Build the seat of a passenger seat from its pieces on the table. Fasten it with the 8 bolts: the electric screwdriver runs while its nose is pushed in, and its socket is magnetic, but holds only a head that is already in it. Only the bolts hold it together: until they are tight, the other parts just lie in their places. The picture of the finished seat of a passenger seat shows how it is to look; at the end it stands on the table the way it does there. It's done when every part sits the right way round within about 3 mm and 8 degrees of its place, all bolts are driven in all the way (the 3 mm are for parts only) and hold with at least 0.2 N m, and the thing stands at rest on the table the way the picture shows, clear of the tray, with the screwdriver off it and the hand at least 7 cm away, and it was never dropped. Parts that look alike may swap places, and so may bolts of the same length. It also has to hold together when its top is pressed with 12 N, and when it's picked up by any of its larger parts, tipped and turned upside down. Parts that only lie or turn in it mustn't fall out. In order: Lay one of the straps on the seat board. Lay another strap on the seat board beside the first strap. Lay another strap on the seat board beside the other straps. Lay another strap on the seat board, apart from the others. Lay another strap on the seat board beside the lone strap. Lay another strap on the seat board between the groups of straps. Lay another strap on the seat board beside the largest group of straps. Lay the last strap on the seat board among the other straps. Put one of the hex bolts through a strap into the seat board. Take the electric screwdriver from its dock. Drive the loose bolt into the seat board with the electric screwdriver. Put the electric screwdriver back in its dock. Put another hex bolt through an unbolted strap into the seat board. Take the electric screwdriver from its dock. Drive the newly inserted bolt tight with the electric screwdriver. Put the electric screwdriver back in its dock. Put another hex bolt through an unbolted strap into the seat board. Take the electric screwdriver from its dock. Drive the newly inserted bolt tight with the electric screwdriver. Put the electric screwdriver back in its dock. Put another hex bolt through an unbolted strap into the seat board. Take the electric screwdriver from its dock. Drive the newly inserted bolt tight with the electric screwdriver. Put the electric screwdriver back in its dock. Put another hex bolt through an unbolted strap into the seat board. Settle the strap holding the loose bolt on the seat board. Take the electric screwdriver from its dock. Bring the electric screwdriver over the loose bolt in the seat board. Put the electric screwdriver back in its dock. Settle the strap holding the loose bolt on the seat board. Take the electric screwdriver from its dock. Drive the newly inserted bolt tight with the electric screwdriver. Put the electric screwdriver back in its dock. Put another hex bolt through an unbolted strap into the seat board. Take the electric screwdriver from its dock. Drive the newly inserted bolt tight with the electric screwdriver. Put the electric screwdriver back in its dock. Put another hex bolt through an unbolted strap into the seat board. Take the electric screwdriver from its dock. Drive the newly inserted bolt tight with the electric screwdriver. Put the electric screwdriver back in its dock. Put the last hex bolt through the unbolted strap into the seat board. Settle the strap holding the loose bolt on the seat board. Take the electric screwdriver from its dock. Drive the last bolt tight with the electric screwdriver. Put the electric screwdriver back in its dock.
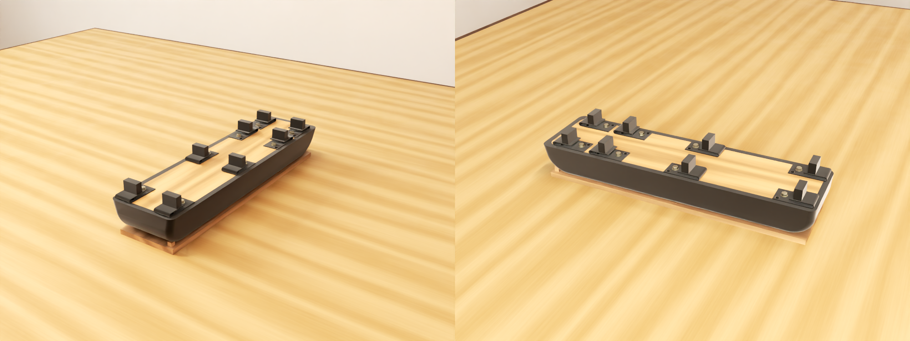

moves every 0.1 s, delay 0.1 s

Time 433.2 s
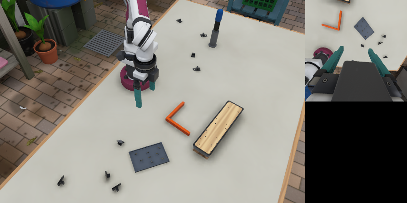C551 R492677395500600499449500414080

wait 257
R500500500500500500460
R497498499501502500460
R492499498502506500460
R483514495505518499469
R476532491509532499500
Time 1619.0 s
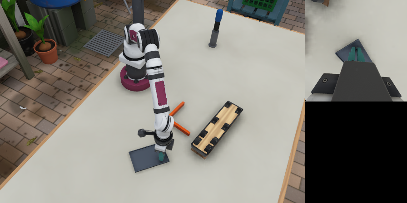C551 R507747374501600499470499405006

R492483502500485500500
R491489502500475501500
R492497502500467501500
R493508502501466500500
R494514502500471500500
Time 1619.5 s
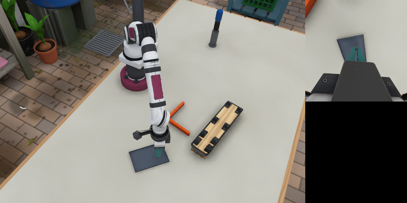C551 R503745375501600500517500401006

R496514501499480500500
R498510500500488500500
R499507500
R500505500
hold
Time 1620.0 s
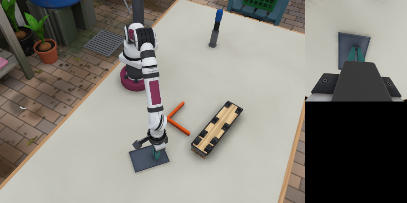C551 R502750376501600500537500407006

R500500500499500500514
R500500500500500500507
R500500500500500500500
R500500500500500500497
R500498500
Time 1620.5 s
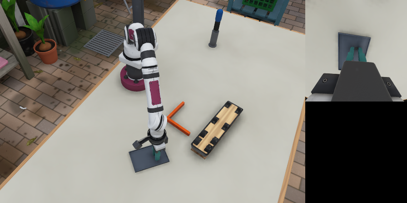C551 R502750376501600500537499407013

R500493500
R501488500499500502500
R504487501497500507500
R505489502495500513507
R503494503493500520500
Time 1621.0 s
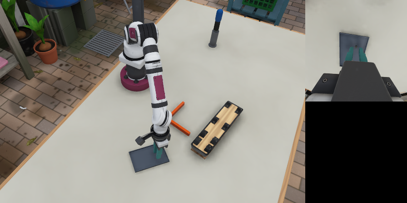C551 R503745376486599494537500407020

R501497502490500525500
R502499501488500528500
R502500500488500530500
R501503500487500530500
R500504500487500529500
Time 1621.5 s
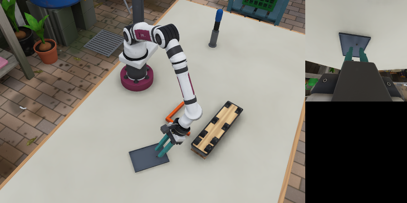C551 R504745377438575475537500407020

R499504499490499523500
R498504499493499516500
R499502500496500509500
hold
hold
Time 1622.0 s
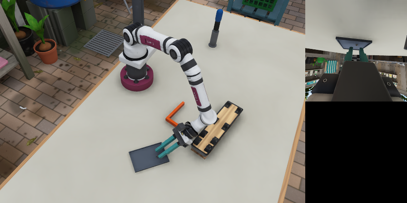C551 R504746377425558469538499407020

hold
R499500500
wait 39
R500501500500500500497
R500503500500499500500
R500504499500498500500
R500505499500498500500
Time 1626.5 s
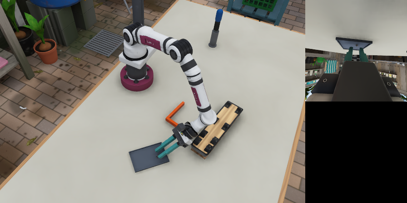C551 R503747377425558468538499408017

R500505499500498500497
R500504499500498500500
R500502499500499500497
hold
hold
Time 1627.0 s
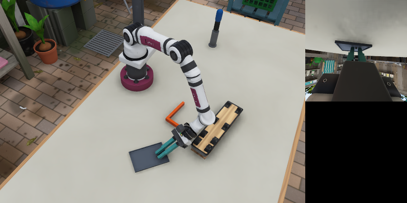C551 R503749376426558466541499409011

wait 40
R500500501
hold
hold
R499500500
hold
hold
hold
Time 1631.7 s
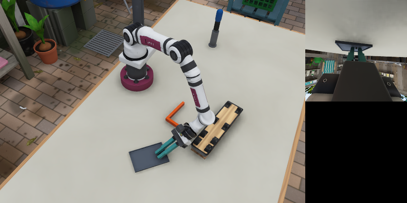C551 R503749376426558466541499409011

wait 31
R500500500500500500497
hold
hold
R500500500500500500497
hold
hold
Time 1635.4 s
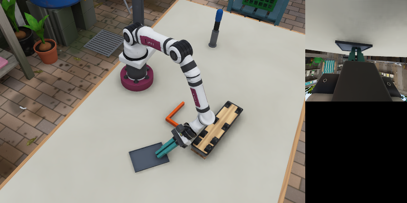C551 R503749376426558466541499409005

hold
hold
R500500500500500500508
hold
hold
R500500500500500500508
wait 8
R500500500500500500505
R501496501
R502489502
